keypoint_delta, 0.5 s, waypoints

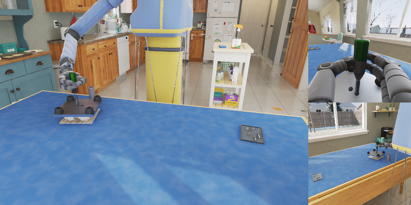R -416 339 1085, 49 4 -87, -87 -2 -49, 17, tips 0 -20 175, 15 20 176, -15 19 176. Base. Camera 522, 0 38 93, 100 0 0

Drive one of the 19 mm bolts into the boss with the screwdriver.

R500503501487500493513501507t500524488i500481493m500479491 B500499500
